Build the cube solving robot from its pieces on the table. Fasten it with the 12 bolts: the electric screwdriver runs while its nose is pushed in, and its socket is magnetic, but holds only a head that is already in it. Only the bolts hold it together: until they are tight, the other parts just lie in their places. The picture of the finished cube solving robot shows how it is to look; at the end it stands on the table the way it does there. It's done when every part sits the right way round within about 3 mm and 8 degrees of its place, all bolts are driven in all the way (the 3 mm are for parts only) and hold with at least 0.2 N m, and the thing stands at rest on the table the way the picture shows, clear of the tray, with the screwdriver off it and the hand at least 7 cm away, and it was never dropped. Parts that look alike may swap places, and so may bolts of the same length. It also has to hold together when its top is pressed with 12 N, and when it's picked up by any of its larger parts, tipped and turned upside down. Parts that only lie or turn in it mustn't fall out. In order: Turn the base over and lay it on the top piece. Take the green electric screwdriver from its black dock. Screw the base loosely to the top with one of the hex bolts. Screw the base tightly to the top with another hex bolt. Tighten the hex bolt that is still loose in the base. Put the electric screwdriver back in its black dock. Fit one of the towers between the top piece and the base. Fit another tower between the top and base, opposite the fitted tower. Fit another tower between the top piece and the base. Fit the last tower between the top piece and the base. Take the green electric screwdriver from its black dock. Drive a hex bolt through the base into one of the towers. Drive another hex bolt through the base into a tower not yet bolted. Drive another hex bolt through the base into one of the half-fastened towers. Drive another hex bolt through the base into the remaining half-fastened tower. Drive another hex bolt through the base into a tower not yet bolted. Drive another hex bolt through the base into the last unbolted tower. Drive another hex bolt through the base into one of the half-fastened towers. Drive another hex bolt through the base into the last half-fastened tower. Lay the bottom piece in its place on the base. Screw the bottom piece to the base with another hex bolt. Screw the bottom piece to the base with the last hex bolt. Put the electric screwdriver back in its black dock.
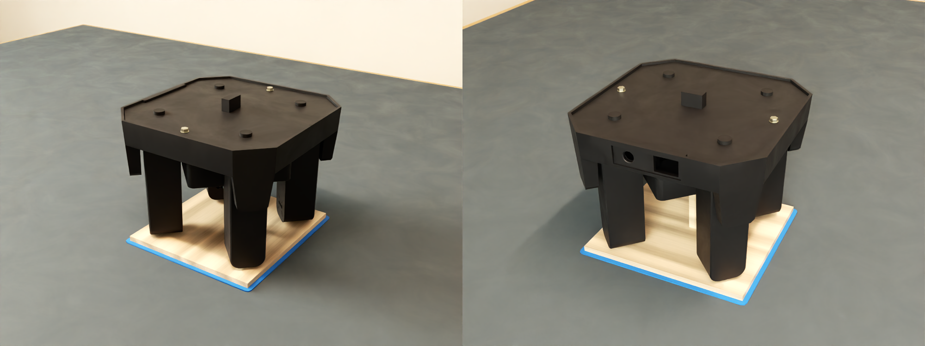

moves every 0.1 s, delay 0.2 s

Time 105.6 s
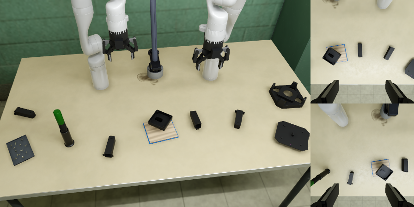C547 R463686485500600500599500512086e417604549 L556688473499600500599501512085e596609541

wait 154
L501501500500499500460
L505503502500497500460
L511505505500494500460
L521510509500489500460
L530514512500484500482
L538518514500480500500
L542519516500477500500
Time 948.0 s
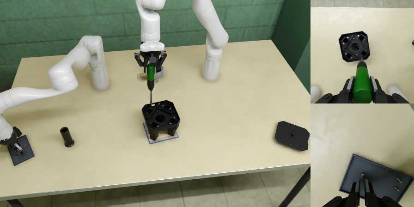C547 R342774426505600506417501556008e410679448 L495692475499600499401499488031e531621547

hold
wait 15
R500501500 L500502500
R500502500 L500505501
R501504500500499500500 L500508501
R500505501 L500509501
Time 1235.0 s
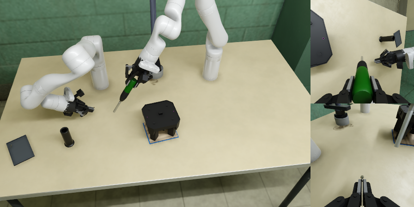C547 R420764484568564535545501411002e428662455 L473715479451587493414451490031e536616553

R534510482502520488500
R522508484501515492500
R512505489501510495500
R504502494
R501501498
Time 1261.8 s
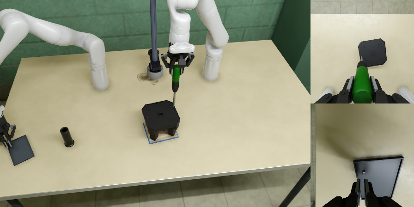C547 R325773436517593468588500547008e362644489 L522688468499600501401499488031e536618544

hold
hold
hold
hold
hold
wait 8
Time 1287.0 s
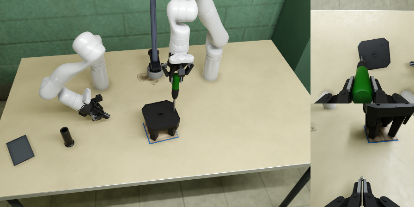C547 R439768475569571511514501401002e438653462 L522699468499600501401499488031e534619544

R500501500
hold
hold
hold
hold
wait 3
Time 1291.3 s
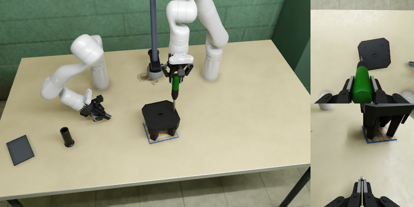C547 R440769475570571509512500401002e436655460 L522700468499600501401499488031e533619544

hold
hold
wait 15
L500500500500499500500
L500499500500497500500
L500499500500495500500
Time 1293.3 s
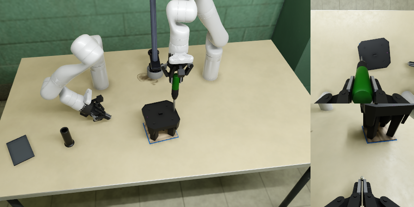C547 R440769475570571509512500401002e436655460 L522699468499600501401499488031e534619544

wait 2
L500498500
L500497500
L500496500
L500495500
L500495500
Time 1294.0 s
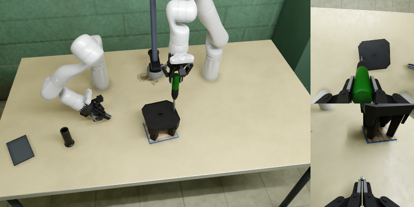C547 R440769475570571509512500401002e436655460 L522699468499600501401499483031e533620545

L500497500
hold
hold
hold
hold
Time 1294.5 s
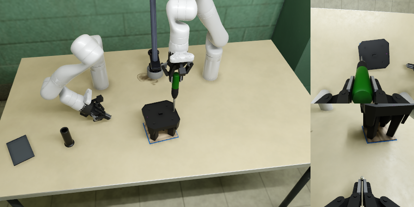C547 R440769475570571509512500401002e436655460 L522698468499600501401499483031e534619545

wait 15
L500498500
L501497500
L500492500
L499485500500501501500
L496476501499503502500e504498501
L493469502499503504500
L484464505499503506500
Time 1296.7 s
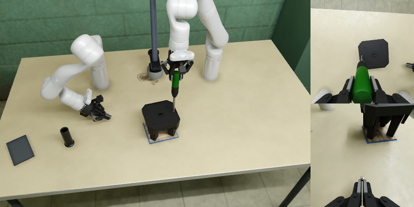C547 R440769475570571509512500401002e436655460 L522695468499600501401499484031e535619544

L476460507499501507500
L464465510499501509500
L457477511499501510500
L454494513500500511500e498499510
L454509513499500511500
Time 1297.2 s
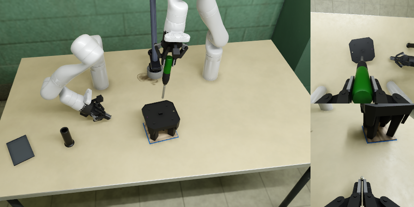C547 R440769475570571509512500401002e436655460 L511676471488599499402488488031e539617546

L457524512499500511500
L461534510499500511500
L466541508499500511500
L470546506499500511500e497500511
L475547505498500510500
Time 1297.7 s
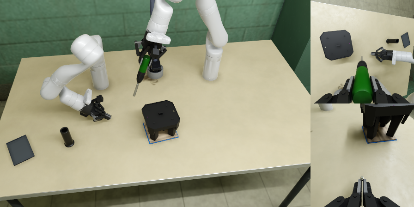C547 R440769475570571509512500401002e436655460 L488684476469595497406468488031e538616552

L480546505498500509500
L486541504499499508500
L491535502499499506500e493504497
L494525500499500504500
L496514501500500502500
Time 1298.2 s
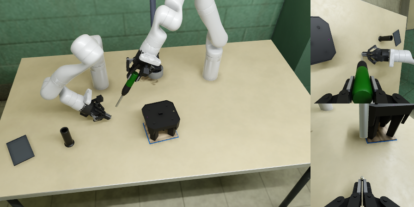C547 R440769476570571509512500401002e436655460 L474707479453588496413452489031e535616555

L499506500
L500502500
hold
hold
hold
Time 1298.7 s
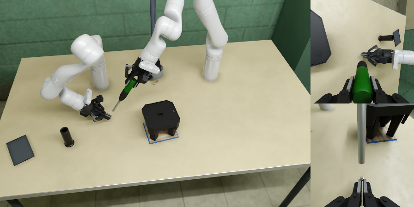C547 R440769475570571509512500401002e436655460 L472715479450586495414449489031e533618553

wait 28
L501500500
L502504499
L501507499
L499508499
L496507500
L496508500
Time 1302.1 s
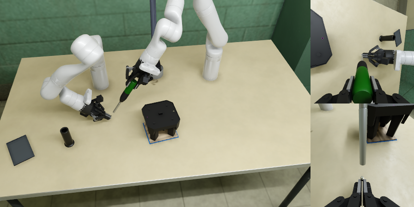C547 R440769475570571509512500401002e436655460 L473717479450586495414449489031e532618553

L496508500
L497506500
L497503500
L498502500
L498502500
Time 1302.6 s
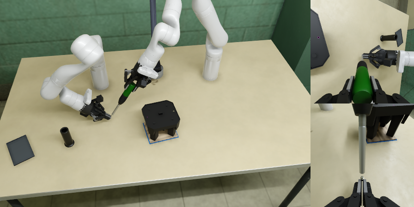C547 R440769475570571509512500401002e436655460 L471721479450586495414449489031e530620552

L498502500
hold
R499499500 L500500500
L500500500
L499500500
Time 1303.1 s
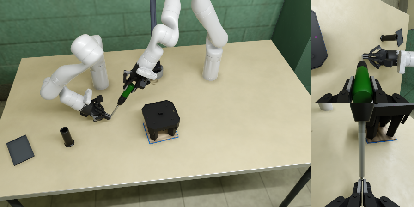C547 R440769476570571509512500401002e436655460 L470723479450586495414449489031e529621551

R501501500 L499501500
hold
R500499500
hold
L499500500
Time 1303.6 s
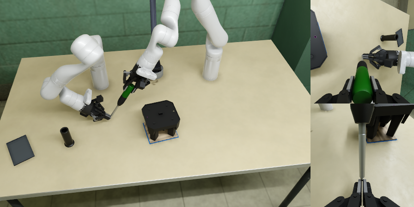C547 R439769476570571509512500401002e436655460 L469723479450586495414449489031e529621551

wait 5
L500500500
hold
hold
hold
hold
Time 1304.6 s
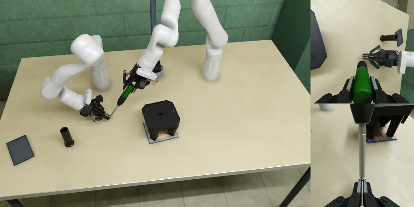C547 R439769475570571509512500401002e436654460 L469723479449586495415449489031e529621551

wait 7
R500499500500500501500
R500499500500500504500e513495506 L499501500
R499498500499500508500
R499497500499500510500 L499500500
R499497501499500511500
R499497501499500514500e538483527 L499500500
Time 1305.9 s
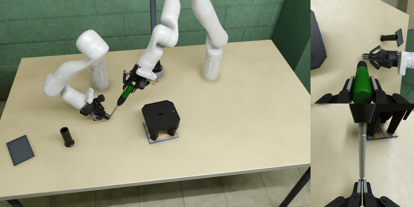C547 R439768475564577508512500401002e441652463 L469723479449586495415449489031e529621551

R499497500499500514500 L499500499499501500500
R500498500499499508500 L499500499496506500500
R500499500 L499500500493512500500
L499501500489518500500e501500499
L499500500487522499500
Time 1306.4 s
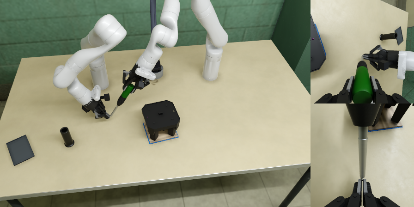C547 R438768476548588506512500401002e458644476 L469723479450586495414450496031e529621551

L499501500486524499500
L500501500486524499500
L500501500486524499500
L500500501486524499500
L500501500487524499500
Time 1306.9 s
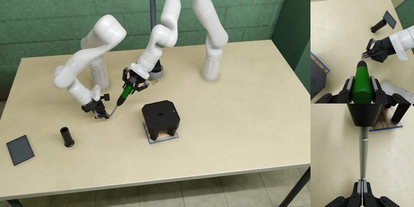C547 R438768475548588506512500401002e457644476 L469723478450586495421457543031e531620549

L500501500487523499500
L500501500489520499500e501500498
L499500501491515499500
L499500500496508499500
hold
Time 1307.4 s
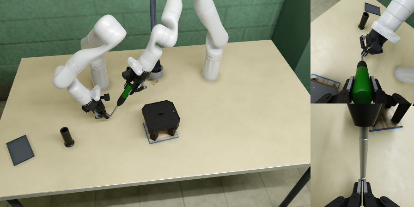C547 R438768476548588506512500401002e457644476 L469724478450587495446473580031e534619548

hold
hold
L499500501500500500500
hold
hold
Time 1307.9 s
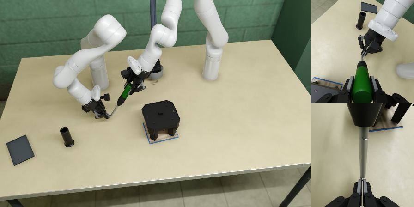C547 R438767476548588506512500401002e457644476 L469723478450587495449475582031e533619548

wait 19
L500500500
L501499500
L502498500
L502496500
R500500500500500497500 L503494499504494501500e499500504
R500502500501500493500 L503492499509484502500
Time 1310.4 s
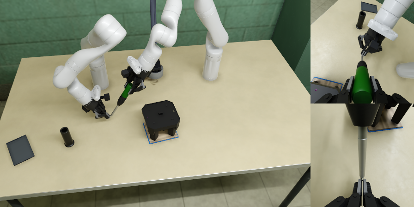C547 R439767476548587506512500401002e457644476 L469723479451587495449476582031e534618548

R500503500502501490500 L504492500512478502500
R500502500501501488500 L504492501513477501500
R500501500500500489500 L505490500513477501500
R500502500501500490500 L504490500514477502500e498500506
R500502500501500491500 L504490500513477502500
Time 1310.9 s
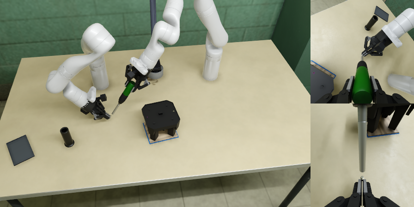C547 R439768475561579507511500401002e447648468 L471720479450587495427461556031e534618550

R500502500501500492500 L504493501513477501500
R500501500500500495500 L503495501513477501500
R500500500500500498500 L502496500514477502500
L501497500513478502500
R500500500 L501498499508486501500
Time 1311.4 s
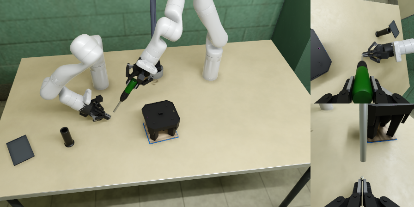C547 R439769476570571508512500401002e436654460 L473716479450586495414450509031e533618553

Re503503499
hold
hold
hold
hold
